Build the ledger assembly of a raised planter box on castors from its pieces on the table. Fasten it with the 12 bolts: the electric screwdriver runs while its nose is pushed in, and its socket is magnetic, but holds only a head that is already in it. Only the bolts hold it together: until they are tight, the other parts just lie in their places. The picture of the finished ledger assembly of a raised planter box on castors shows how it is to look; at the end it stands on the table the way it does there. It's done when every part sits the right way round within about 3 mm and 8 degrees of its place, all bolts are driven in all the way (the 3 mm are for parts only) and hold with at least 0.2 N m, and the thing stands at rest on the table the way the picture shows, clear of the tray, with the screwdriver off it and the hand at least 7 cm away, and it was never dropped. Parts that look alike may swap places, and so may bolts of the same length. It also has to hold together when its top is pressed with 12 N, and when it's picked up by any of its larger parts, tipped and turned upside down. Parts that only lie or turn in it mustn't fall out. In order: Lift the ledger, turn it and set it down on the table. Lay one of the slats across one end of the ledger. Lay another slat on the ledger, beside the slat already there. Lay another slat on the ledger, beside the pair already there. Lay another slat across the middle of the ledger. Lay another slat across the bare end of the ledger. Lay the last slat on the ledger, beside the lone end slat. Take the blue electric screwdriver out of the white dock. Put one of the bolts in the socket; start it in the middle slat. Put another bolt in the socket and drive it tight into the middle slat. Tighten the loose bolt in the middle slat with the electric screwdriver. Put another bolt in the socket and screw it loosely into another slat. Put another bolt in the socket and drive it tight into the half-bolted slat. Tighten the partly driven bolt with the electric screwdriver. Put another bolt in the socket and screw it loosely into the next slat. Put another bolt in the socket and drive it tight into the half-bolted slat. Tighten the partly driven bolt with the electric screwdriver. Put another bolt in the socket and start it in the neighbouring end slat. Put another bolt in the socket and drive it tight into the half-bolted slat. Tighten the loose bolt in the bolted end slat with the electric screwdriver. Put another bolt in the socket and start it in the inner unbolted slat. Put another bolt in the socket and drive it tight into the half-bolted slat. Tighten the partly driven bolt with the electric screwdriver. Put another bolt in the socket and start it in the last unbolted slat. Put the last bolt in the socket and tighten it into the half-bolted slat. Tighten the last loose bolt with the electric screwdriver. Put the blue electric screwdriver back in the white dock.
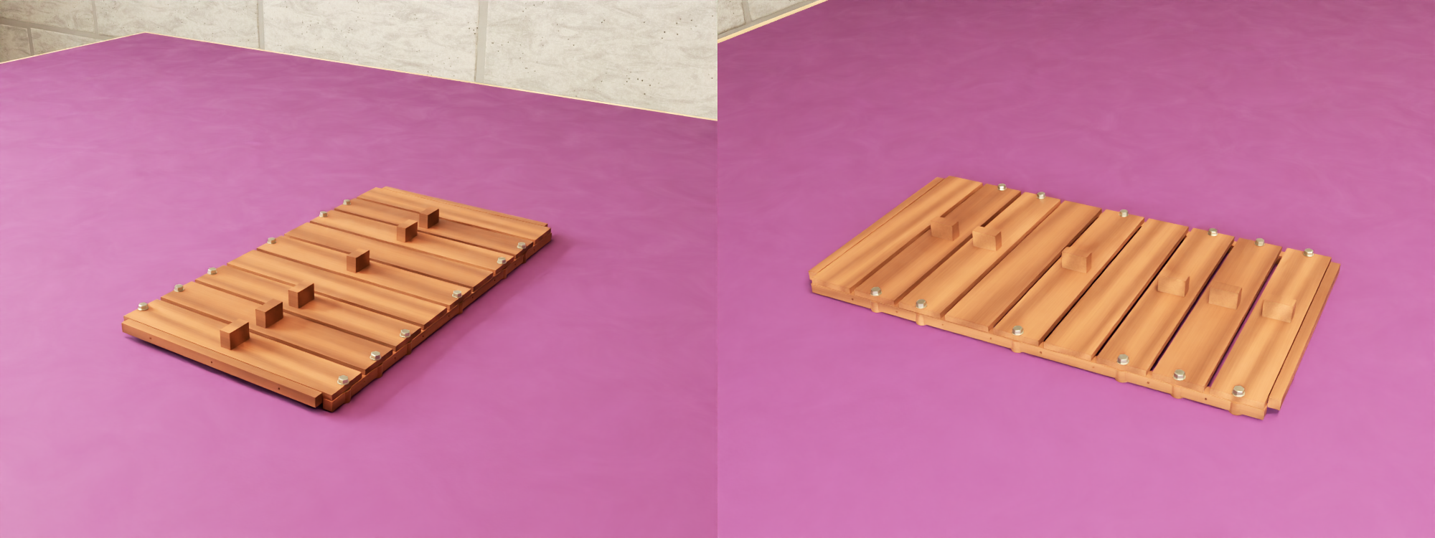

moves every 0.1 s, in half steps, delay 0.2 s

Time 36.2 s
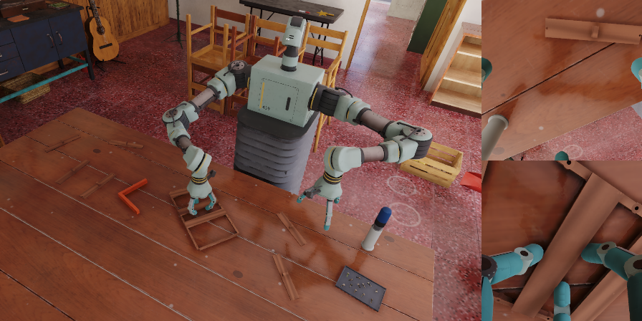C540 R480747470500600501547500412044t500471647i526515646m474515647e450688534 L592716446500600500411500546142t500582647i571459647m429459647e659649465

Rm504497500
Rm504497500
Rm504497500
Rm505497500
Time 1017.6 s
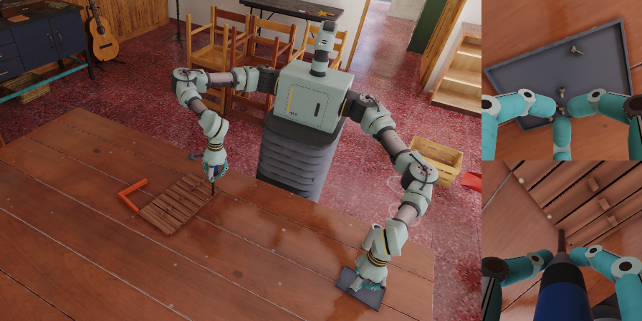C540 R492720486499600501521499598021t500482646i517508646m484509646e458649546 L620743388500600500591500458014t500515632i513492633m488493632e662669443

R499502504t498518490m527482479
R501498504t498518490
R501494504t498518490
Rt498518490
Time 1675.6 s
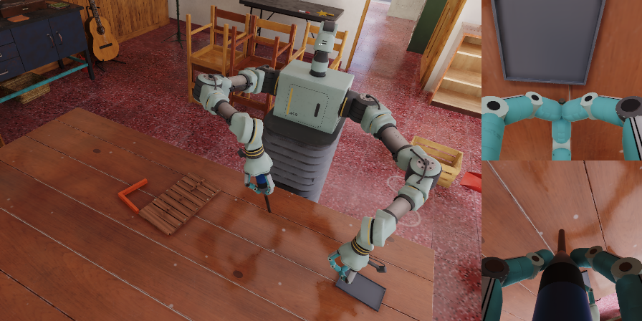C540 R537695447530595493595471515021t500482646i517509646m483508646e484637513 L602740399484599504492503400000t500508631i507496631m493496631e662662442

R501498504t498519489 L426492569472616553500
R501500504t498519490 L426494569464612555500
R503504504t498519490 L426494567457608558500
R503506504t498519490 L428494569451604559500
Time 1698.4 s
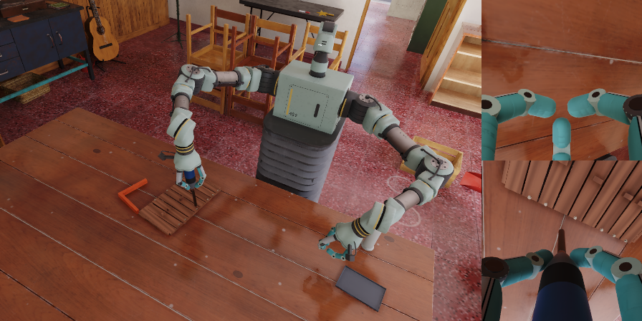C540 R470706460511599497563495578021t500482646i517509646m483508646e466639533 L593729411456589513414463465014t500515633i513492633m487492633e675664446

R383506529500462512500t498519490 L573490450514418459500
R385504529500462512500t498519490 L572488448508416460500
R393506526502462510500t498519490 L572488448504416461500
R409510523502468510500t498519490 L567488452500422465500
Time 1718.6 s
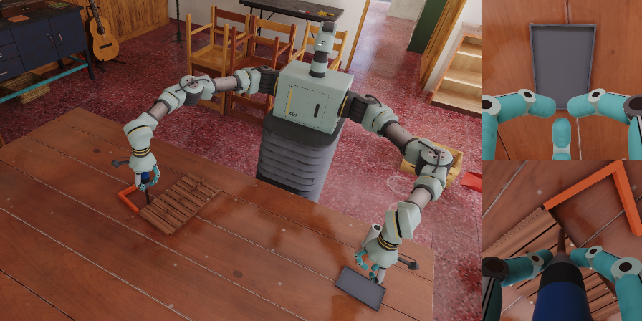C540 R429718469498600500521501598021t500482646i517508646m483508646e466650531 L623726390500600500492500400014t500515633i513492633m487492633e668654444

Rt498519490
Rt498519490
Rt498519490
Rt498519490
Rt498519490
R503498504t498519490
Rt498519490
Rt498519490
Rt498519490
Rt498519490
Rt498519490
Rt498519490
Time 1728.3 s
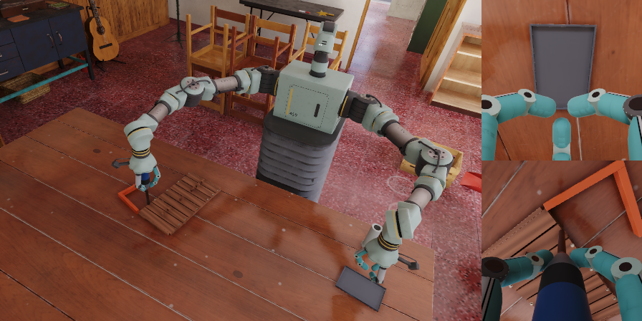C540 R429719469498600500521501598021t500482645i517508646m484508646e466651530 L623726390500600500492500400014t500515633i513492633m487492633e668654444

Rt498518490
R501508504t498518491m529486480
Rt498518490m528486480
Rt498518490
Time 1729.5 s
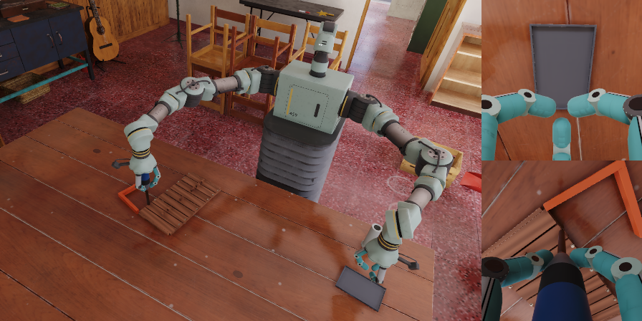C540 R429720469498600500521501598021t500482645i517508646m484508646e466651530 L623726390500600500492500400014t500515633i513492633m487492633e668654444

Rt498518490
Rt498518491m529486480
R501508504t498518490m528486480
Rt498518491
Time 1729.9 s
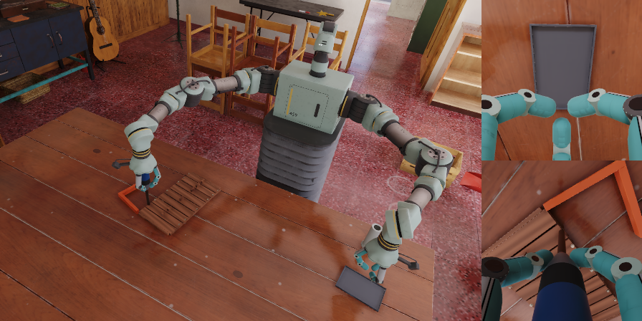C540 R429720469498600500521501598021t500482645i517508646m484508646e466651530 L623726390500600500492500400014t500515633i513492633m487492633e668654444

Rt498518490
Rt498518490
Rt498518490
Rt498518491
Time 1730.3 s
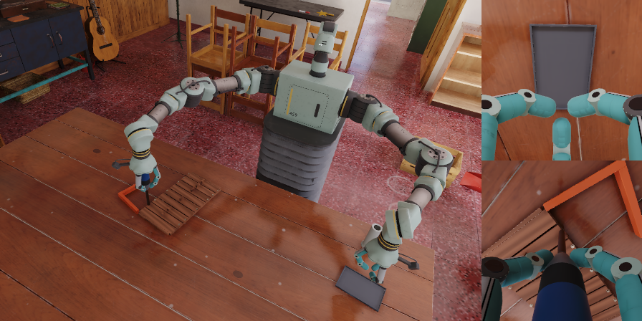C540 R429720469498600500521501598021t500482645i517509646m484508646e466652530 L623726390500600500492500400014t500515633i513492633m487492633e668654444

R501506506t498518490i470490481m528482478
Rt498518491m527482479
Rt498518491m526483481
R501502504500500500500t498518490
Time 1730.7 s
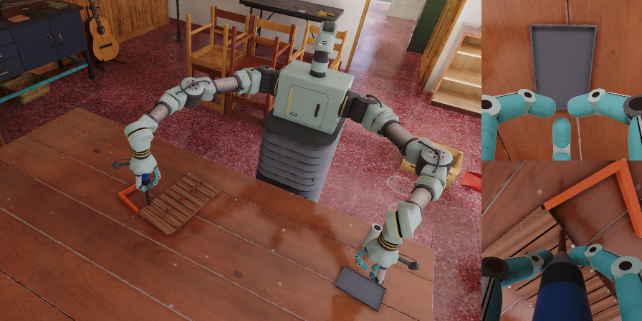C540 R429720469499600499521501598021t500482646i518507646m485509646e466652530 L623726390500600500492500400014t500515633i513492633m487492633e668654444

R501500504t498518490m526483480
R501496504t498518490
R501496506t498518490
Rt498518491
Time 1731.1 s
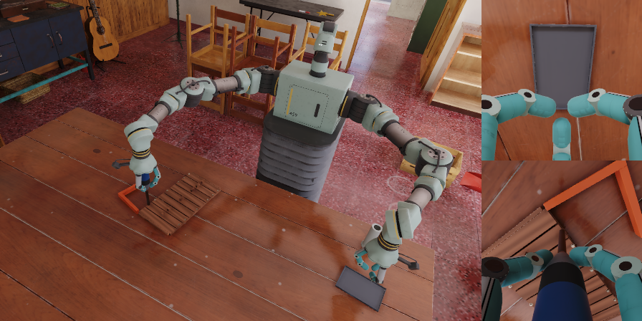C540 R429720469499600499521501598021t500482646i518507646m485509646e466651530 L623726390500600500492500400014t500515633i513492633m487492633e668654444

Rt498518491i470490481
Rt498519490
Rt498519490
Rt498519490m526483481
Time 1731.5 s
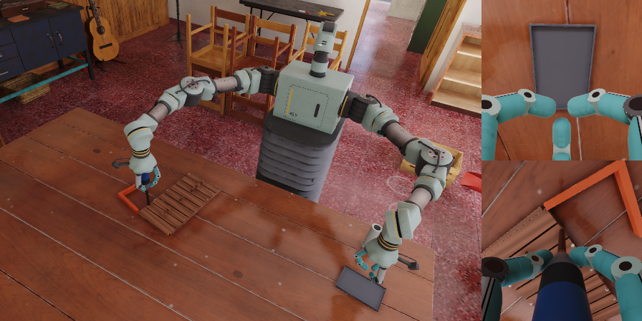C540 R429720469499600500521501598021t500482646i518507646m484509646e466651530 L623726390500600500492500400014t500515633i513492633m487492633e668654444

Rt498519490m525483481
Rt498519490
Rt498519490i470490481m526482480
Rt498519490
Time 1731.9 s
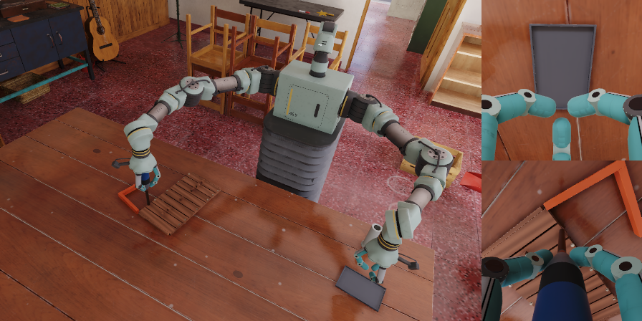C540 R429720469499600499521501598021t500482646i517508646m484509646e466651531 L623726390500600500492500400014t500515633i513492633m487492633e668654444

Rt498519490m525483481
Rt498519490
Rt498519490
Rt498519490i470491481m526482481
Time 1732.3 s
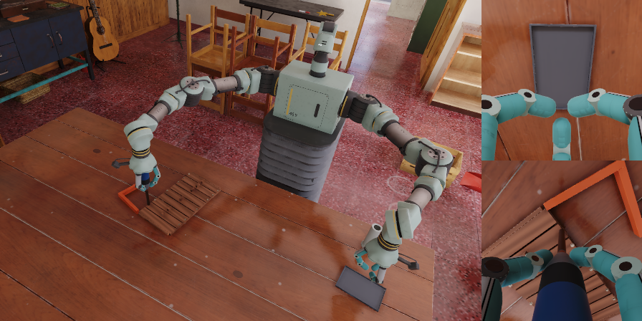C540 R429720469499600499521501598021t500482646i517508646m484508646e466651531 L623726390500600500492500400014t500515633i513492633m487492633e668654444

Rt498519490
Rt499519490
Rt499519490m526482480
Rt499519490
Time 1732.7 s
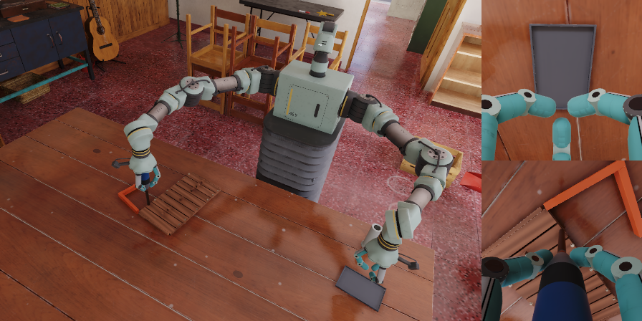C540 R429719469499600499521501598021t500482646i517508646m484508646e466651531 L623726390500600500492500400014t500515633i513492633m487492633e668654444

Rt499519490
R503500504t499519490
Rt499519490
Rt499519490
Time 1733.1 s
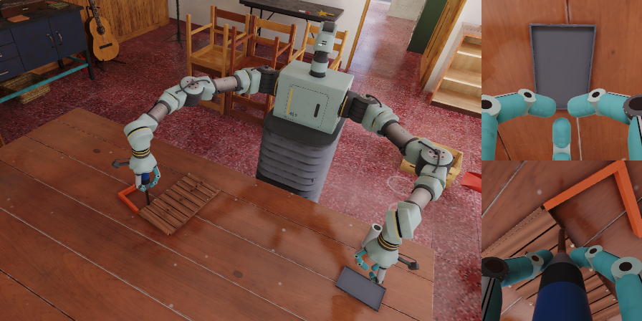C540 R429719469499600499521501598021t500482646i517508646m484508646e466651531 L623726390500600500492500400014t500515633i513492633m487492633e668654444

Rt499519490
Rt499519490
Rt499519490
Rt499519490
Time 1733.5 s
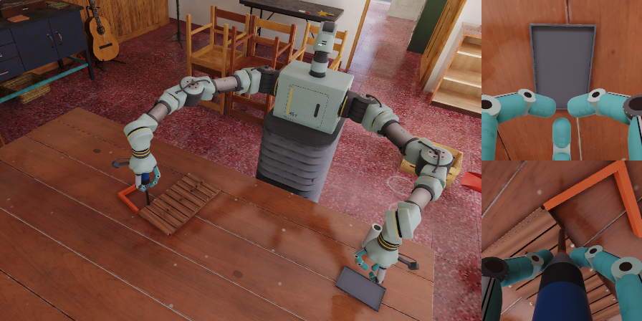C540 R429719469499600500521501598021t500482646i517508646m484508646e466651530 L623726390500600500492500400014t500515633i513492633m487492633e668654444

Rt499519490
Rt499519490
Rt499519490
Rt499519490
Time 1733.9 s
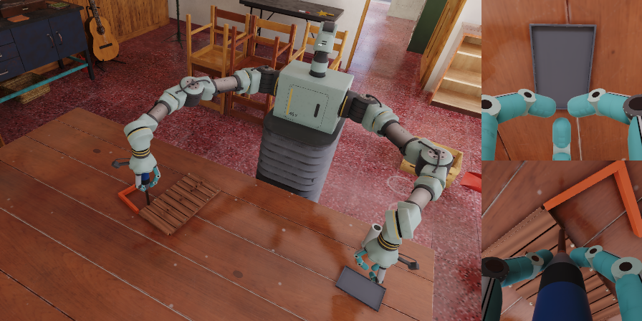C540 R429719469499600500521501598021t500482646i517508646m484508646e466651530 L623726390500600500492500400014t500515633i513492633m487492633e668654444

Rt499519490
Rt499519490m525482480
Rt499519490
Rt499519490m526482480
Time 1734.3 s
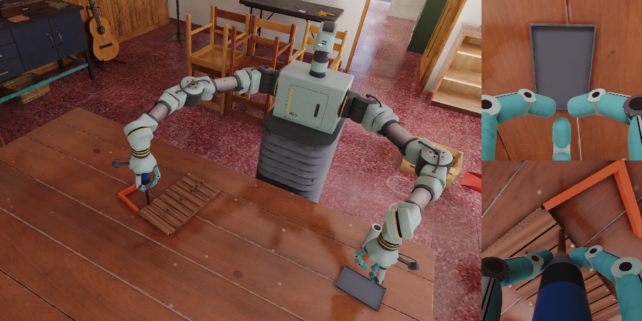C540 R429719469499600500521501598021t500482646i517508646m484508646e466651530 L623726390500600500492500400014t500515633i513492633m487492633e668654444

Rt499519490
Rt499519490
Rt499519490i470491481m525482480
Rt499519490
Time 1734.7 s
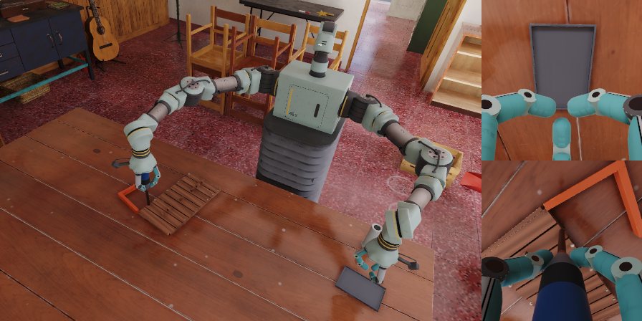C540 R429719469499600500521501598021t500482646i517508646m484508646e466651530 L623726390500600500492500400014t500515633i513492633m487492633e668654444

Rt499519490
Rt499519490
Rt499519490
Rt499519490
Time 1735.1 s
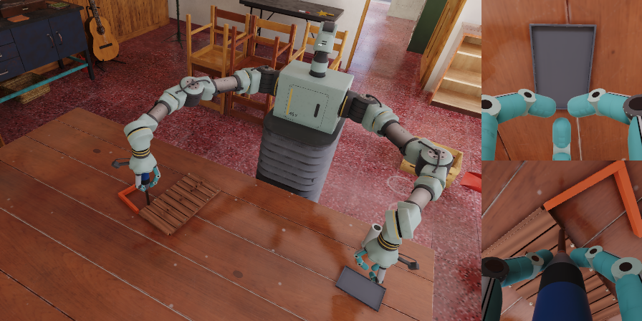C540 R429719469498600500521501598021t500482646i517509646m484508646e466651530 L623726390500600500492500400014t500515633i513492633m487492633e668654444

Rt499519490
Rt499519490
Rt499519490
Rt499519490m525482481
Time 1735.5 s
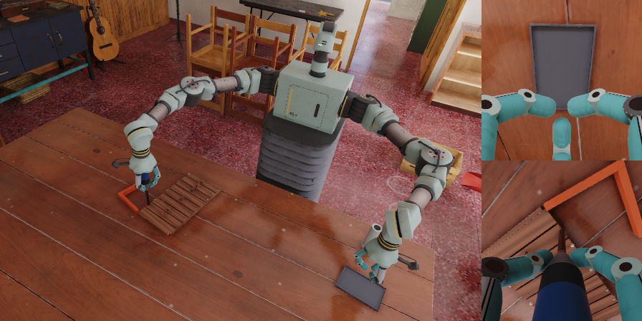C540 R429719469498600500521501598021t500482646i517509646m484508646e466651530 L623726390500600500492500400014t500515633i513492633m487492633e668654444

Rt499519490
Rt499519490
Rt499519490m526482480
Rt499519490
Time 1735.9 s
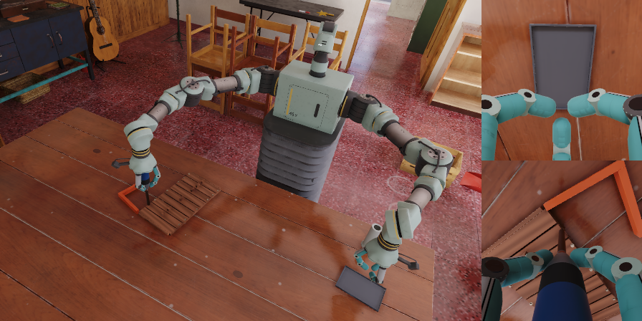C540 R429719469498600500521501598021t500482646i517509646m484508646e466651530 L623726390500600500492500400014t500515633i513492633m487492633e668654444

Rt499519490m525482481
Rt499519490
Rt499519490
Rt499519490m526482480
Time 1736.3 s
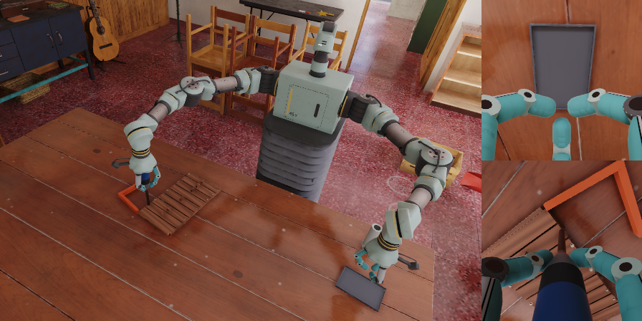C540 R429719469498600500521501598021t500482646i517509646m484508646e466651530 L623726390500600500492500400014t500515633i513492633m487492633e668654444

Rt499519490
Rt499519490m525482481
Rt499519490
Rt499519490
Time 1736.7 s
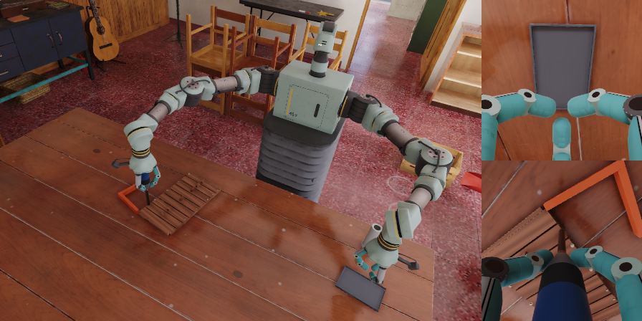C540 R429719469498600500521501598021t500482646i517509646m484508646e466651530 L623726390500600500492500400014t500515633i513492633m487492633e668654444

Rt499519490m526482480
Rt499519490
Rt499519490m525482481
Rt499519490
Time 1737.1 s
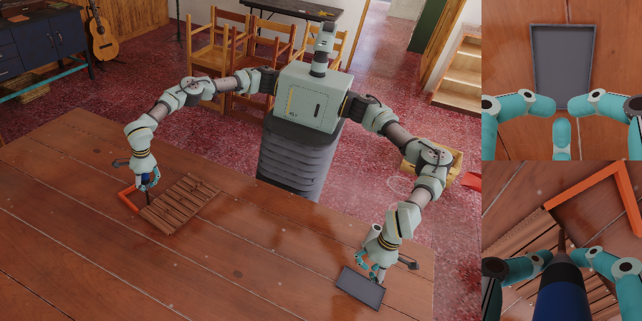C540 R429719469498600500521501598021t500482646i517509646m483508646e466651530 L623726390500600500492500400014t500515633i513492633m487492633e668654444

Rt499519490
Rt499519490m526482480
Rt499519490
Rt499519490m525483481
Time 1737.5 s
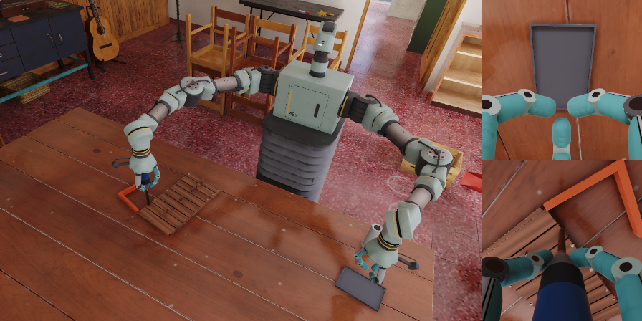C540 R429719469498600500521501598021t500482646i517509646m483508646e466651530 L623726390500600500492500400014t500515633i513492633m487492633e668654444

Rt499519490
Rt499519490m526482481
Rt499519490i470490480
Rt499519490
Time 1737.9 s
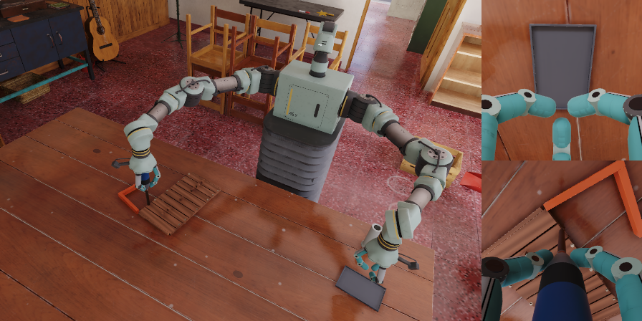C540 R429719469498600500521501598021t500482646i517509646m483508646e466651530 L623726390500600500492500400014t500515633i513492633m487492633e668654444

Rt499519490m526482480
Rt499519490
Rt499519490
Rt499519490
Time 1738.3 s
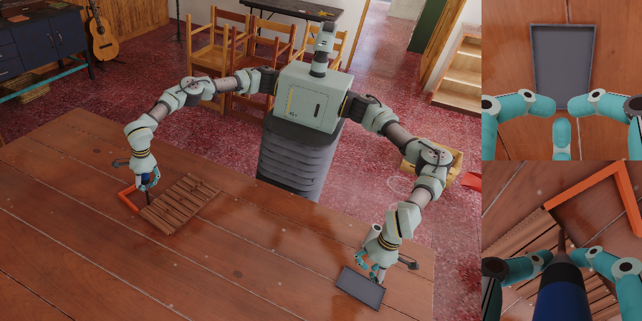C540 R429719469498600500521501598021t500482646i517509646m483508646e466651530 L623726390500600500492500400014t500515633i513492633m487492633e668654444

Rt499519490
Rt499519490
Rt499519490
R506500501503500504500t499519490
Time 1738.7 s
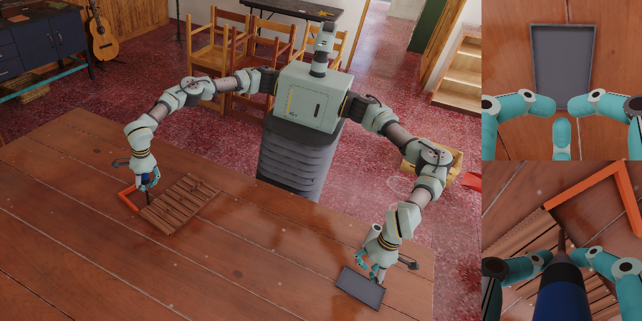C540 R429719469498600500521501598021t500482646i517509646m483508646e466651530 L623726390500600500492500400014t500515633i513492633m487492633e668654444

R512500498505500507500t499519490
R519500493510500514500t499519490m526483481
R526502488513500520500t499519490
R534504482519500527500t499519490m526483480
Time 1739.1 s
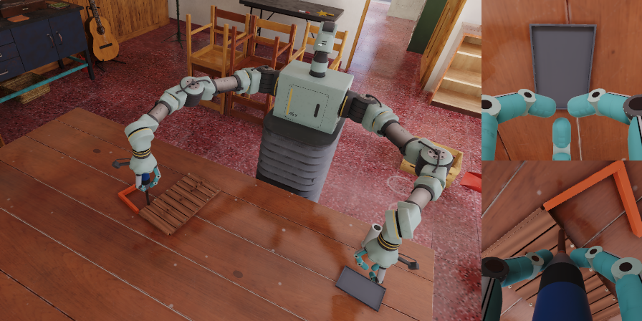C540 R429719469497600501521500598021t500482646i517509646m483508646e467650530 L623726390500600500492500400014t500515633i513492633m487492633e668654444

R537506480523500531500t499519490m527482480
R539508477526500534500t499519490
R539512477526500534500t499519490
R535514480521500531500t499519490
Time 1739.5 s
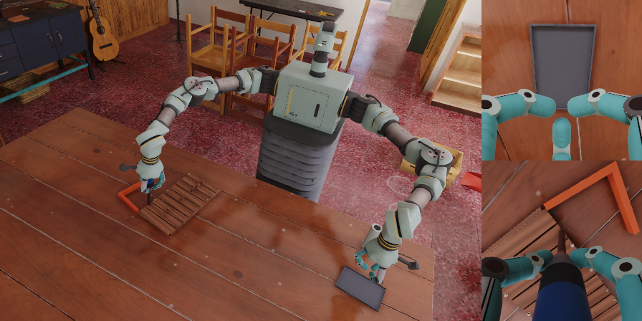C540 R433720466483598510522493597021t500482646i517509646m483508646e470648525 L623726390500600500492500400014t500515633i513492633m487492633e668654444

R528512485518500525500t499519490m526483480
R521506491513500516500t499519490i470489480m527482479
R515500495508500511500t499519490e528528471
R510492500t499519490m527483480 Le487498496
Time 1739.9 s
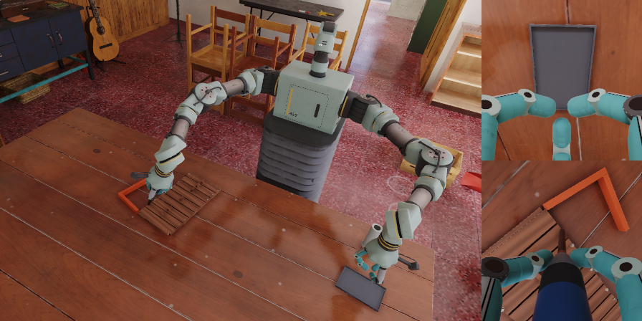C540 R438722462465591523524484596021t500482646i517509646m484508646e479649515 L623726390500600500492500400014t500515633i513492633m487492633e668654444

R509486503t499519490m526484481
R505482503t499519490m527483480
R502482502t499519490m526484481
Rt499519490
